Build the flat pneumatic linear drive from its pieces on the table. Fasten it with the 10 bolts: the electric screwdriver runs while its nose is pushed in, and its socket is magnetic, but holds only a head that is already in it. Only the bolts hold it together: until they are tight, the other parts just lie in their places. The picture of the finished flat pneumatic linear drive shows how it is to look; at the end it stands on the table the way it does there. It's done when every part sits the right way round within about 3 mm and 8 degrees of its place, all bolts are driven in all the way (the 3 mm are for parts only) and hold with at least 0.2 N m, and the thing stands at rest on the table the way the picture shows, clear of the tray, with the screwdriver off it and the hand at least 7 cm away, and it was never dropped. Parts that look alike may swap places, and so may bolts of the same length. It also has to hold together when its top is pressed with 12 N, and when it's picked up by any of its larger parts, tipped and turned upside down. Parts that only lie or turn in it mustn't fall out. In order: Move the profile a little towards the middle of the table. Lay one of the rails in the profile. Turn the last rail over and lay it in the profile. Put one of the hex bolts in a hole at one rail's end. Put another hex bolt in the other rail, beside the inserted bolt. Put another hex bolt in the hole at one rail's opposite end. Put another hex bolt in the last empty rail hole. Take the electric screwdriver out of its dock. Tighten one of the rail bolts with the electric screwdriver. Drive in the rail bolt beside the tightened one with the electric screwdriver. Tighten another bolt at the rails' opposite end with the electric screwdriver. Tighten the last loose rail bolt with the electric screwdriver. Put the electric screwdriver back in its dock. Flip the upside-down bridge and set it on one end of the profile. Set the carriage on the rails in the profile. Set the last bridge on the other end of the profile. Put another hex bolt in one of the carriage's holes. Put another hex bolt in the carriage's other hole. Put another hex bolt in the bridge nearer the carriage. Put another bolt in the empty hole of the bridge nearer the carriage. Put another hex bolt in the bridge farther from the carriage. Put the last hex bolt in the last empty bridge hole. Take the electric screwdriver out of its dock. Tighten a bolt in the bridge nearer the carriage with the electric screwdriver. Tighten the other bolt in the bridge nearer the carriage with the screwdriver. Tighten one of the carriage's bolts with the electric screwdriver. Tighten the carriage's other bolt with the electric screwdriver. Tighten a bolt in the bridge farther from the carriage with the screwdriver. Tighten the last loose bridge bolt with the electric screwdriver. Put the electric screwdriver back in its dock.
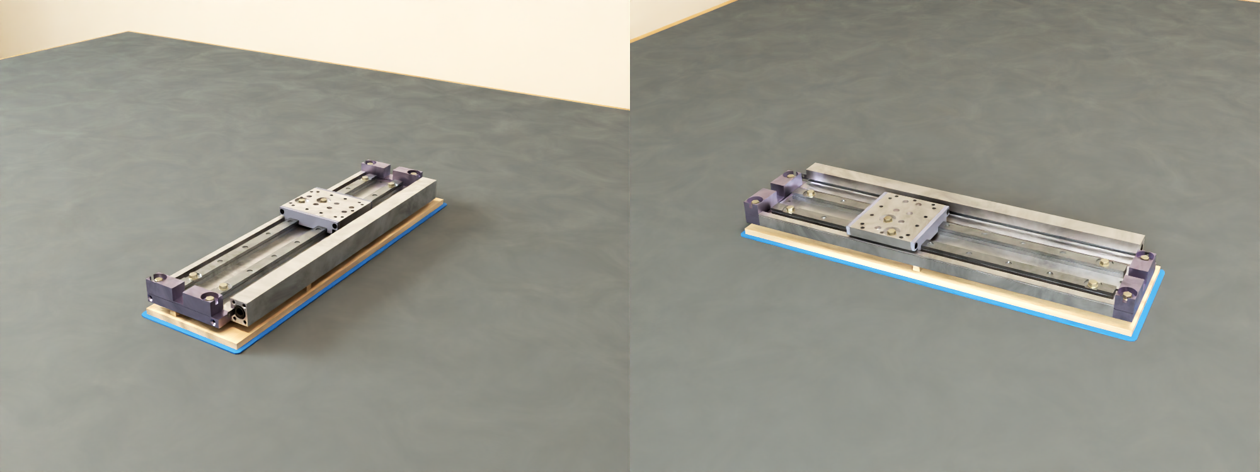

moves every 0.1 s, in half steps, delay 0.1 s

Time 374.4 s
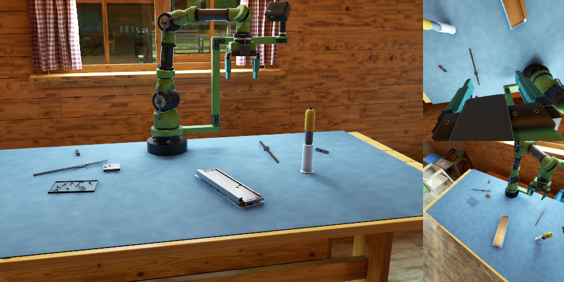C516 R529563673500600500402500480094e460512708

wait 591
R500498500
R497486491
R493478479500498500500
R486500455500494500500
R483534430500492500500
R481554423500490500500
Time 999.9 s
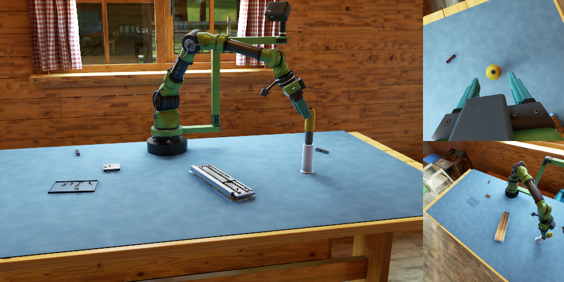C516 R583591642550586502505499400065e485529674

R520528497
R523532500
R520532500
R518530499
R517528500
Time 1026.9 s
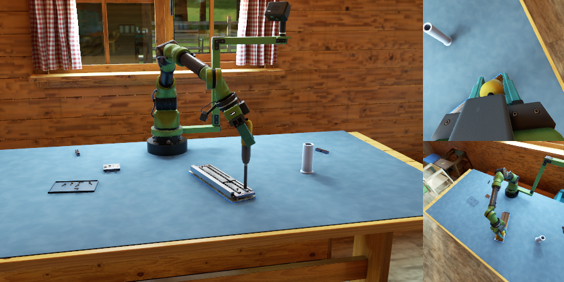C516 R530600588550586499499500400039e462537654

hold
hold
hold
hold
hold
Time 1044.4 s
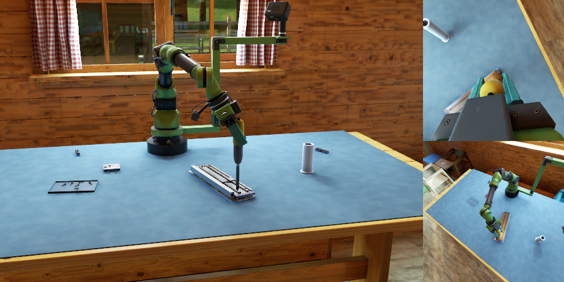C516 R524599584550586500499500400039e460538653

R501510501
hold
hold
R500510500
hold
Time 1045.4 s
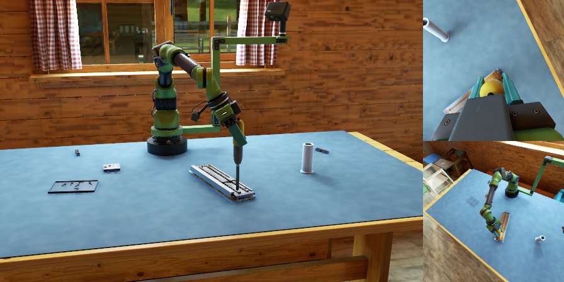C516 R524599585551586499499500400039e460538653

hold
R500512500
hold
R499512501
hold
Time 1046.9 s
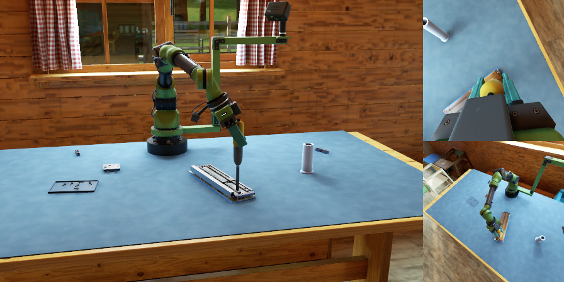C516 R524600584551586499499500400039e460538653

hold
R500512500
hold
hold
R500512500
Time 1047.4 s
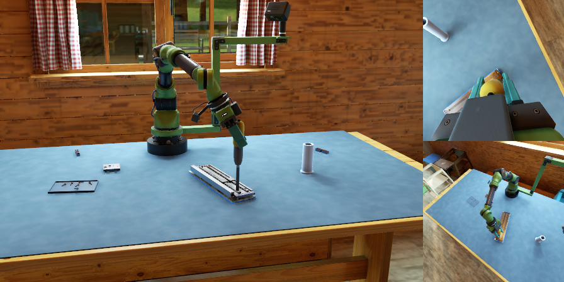C516 R524600584550587499499500400039e460538653

hold
R500512497
hold
hold
hold
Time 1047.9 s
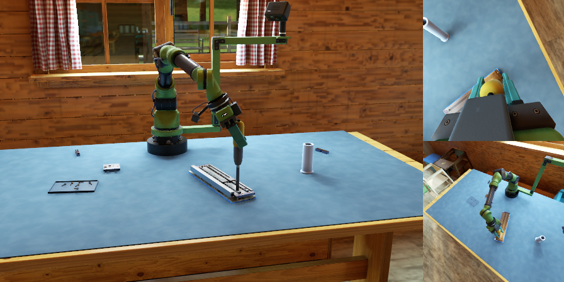C516 R524600584550586500499500400039e460539653

R500514500
hold
hold
hold
hold
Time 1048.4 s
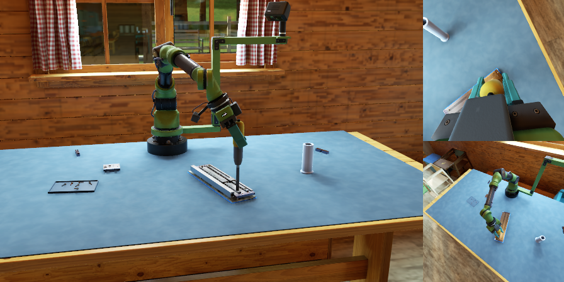C516 R524600584550586500499500400039e460538653

hold
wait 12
R500512500
R499506499
R499500499
R500498500
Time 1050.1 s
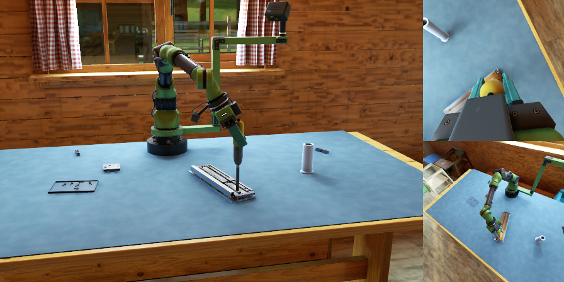C516 R524600584550586500499500400039e460538653

R500494500
R500492500
R497484503
R493472513
R484470532
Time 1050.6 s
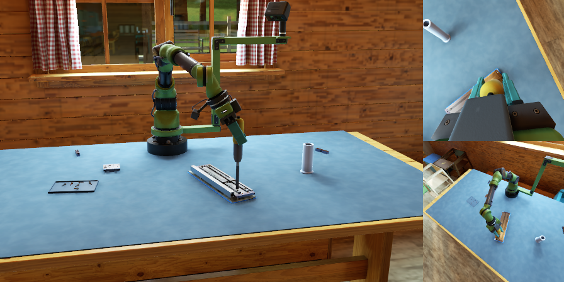C516 R524598584551586499499500400039e460538653

R474470559
R465472579
R461474589
R456478593
R453486596
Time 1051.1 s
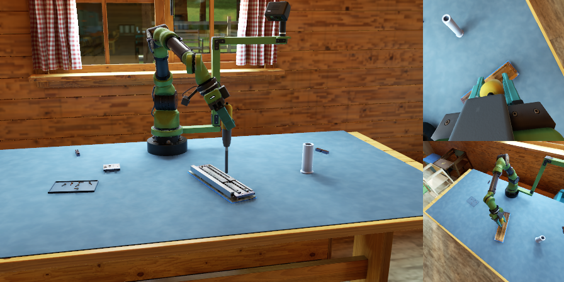C516 R514590603551586499499499400039e453524670

R453494596
R453502593
R455508591
R456514587
R462514576
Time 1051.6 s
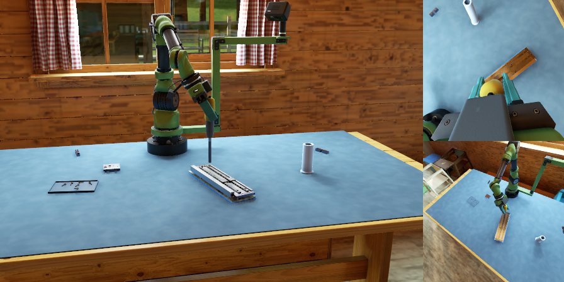C516 R501590628550586499499499400039e453513697

R474512556
R484510535
hold
hold
hold
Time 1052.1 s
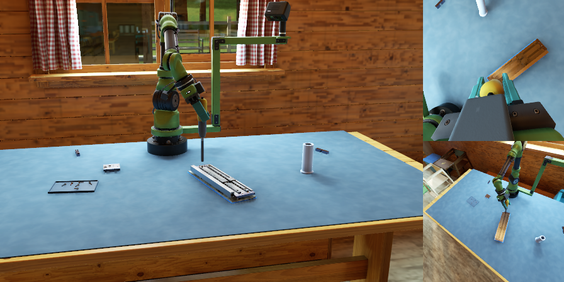C516 R496593639550586499499500400039e458512710

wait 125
R499500501
R497504500
R496506499
R499508499
R500510500
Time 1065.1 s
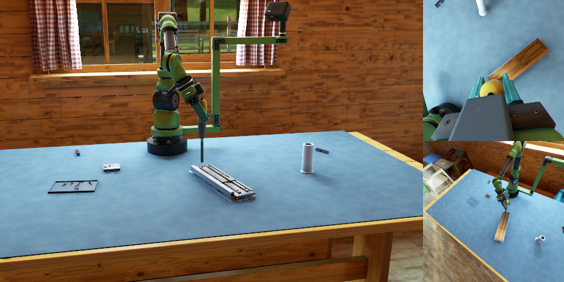C516 R495594639550586500499500400039e457512709

R501510501
R501508499
R501508499
R500506500
R499504501
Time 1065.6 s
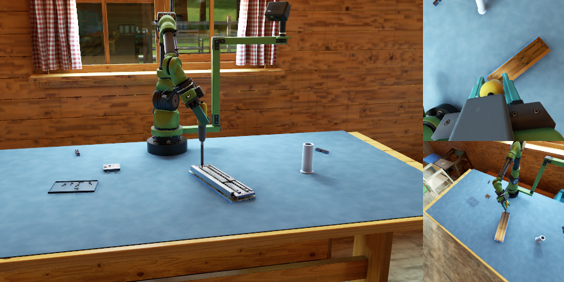C516 R496597639550586500499500400039e456512707

R499504501
R500504500
R500506500
R501510499
R501512499
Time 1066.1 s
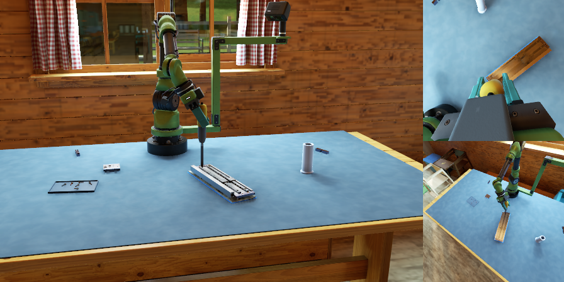C516 R495598639550587500499500400039e456512707

R500510500
R501510501
hold
R500510500
hold
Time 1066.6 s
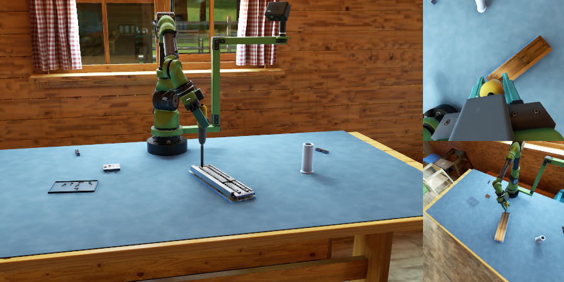C516 R496599638550587500499500400039e456512706

R499510501
hold
hold
hold
hold
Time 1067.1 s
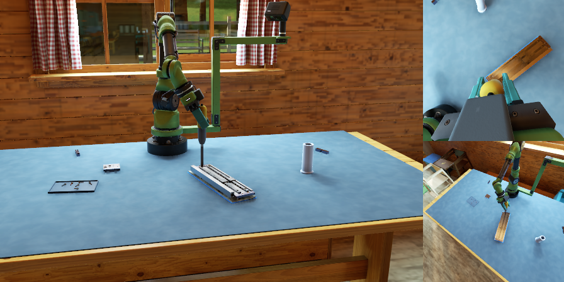C516 R495599638550586500499500400039e456512706

hold
R500510500
hold
hold
hold
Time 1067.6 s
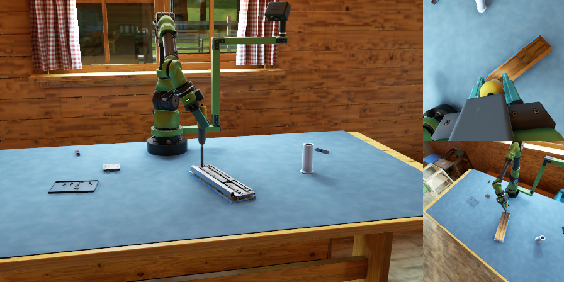C516 R495599638550586500499500400039e456512706

R500512500
hold
hold
hold
hold
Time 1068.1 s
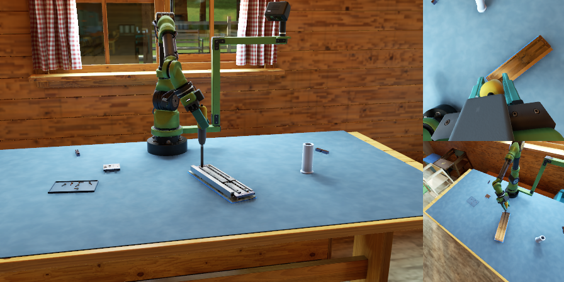C516 R495599638550586500499501400039e456512705

R501512501
hold
hold
R500512500
hold
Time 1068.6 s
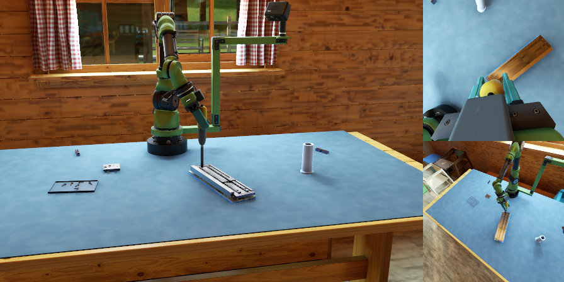C516 R496600638550587500499500400039e456512705

R500512500
hold
hold
R501512501
hold
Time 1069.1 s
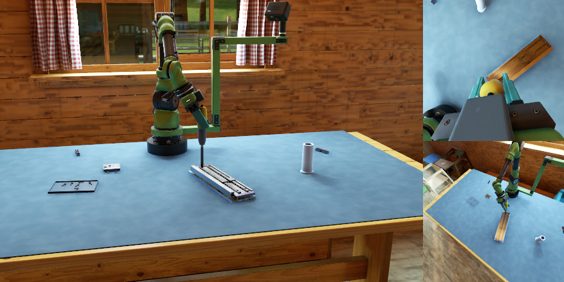C516 R495600638550586500499501400039e455512705

R500514503
hold
hold
hold
hold
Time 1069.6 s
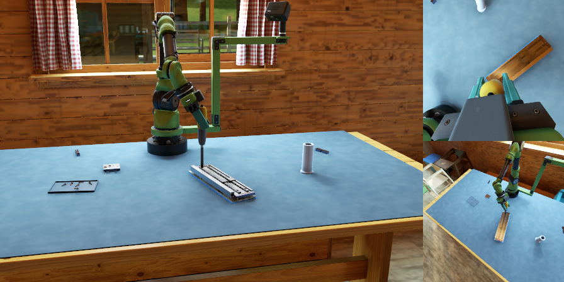C516 R495600638550586500499500400039e456512705

hold
hold
hold
R500514503
hold
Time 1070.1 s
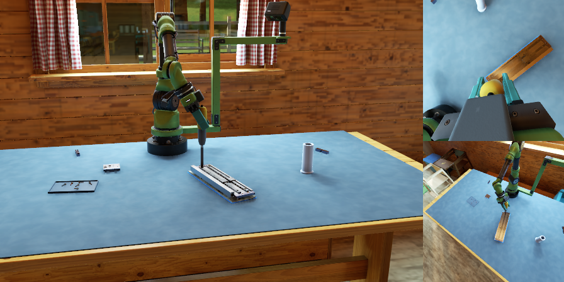C516 R495600638550586500499500400039e456512705

hold
hold
hold
hold
R500516500
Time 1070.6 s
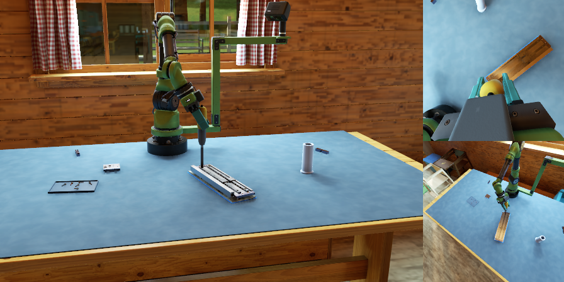C516 R495600639550586500499500400039e456512706

hold
R500498500
R500498503
hold
hold
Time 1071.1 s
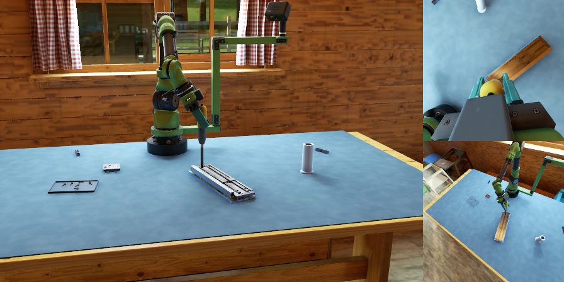C516 R495599638550586500499500400039e456512706

R500504500
hold
hold
hold
hold
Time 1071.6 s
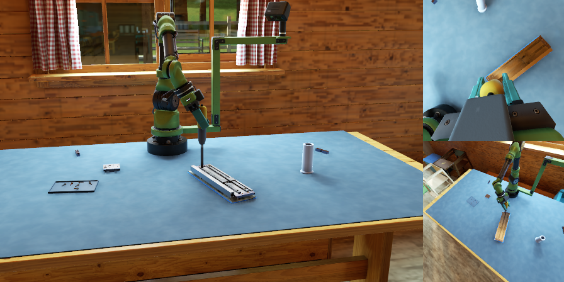C516 R495599639550586500500500400039e456512706

hold
hold
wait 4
R500502500
R501498501
R501494501
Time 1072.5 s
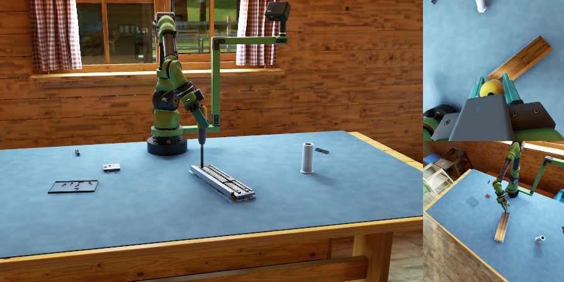C516 R495599639550586500499500400039e456512706

R500490500
R499486499
R499486499
R500488500
R500486500
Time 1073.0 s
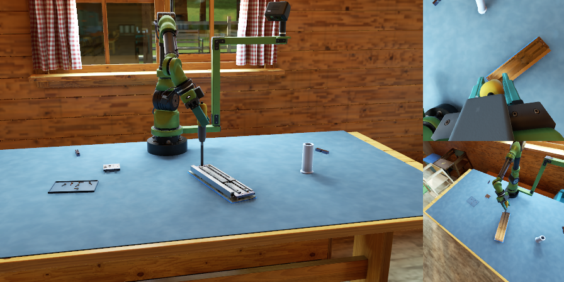C516 R495597639550586500499500400039e456512707

R506484503
R521484507
R531488512
R530494513
R524498513
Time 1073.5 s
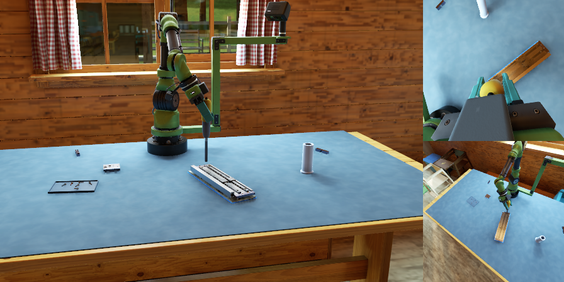C516 R500594641550587499499500400039e458512710

hold
hold
R500498500
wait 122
R499500499
R497504500
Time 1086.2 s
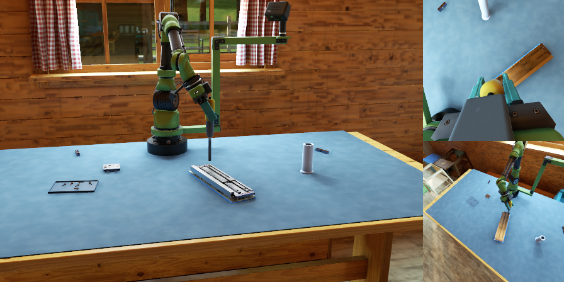C516 R502594642550586500499500400039e458512711

R497506500
R497508500
R499508501
R500508500
R500508500
